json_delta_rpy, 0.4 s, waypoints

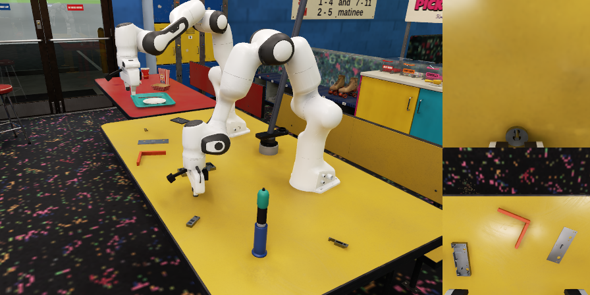R 643 -214 350, 0 0 -100, 0 -100 0, 80. L 532 235 29, 0 0 -100, -21 -98 0, 13. Camera 1016 1326 711, -45 -81 -39, -88 48 1

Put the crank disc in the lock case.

{"right": {"position": {"x": 0.0, "y": -0.3, "z": 0.0}}, "left": {"position": {"x": -0.6, "y": -0.4, "z": -7.1}, "rotation": {"roll": 0.0, "pitch": 0.0, "yaw": -0.1}}}
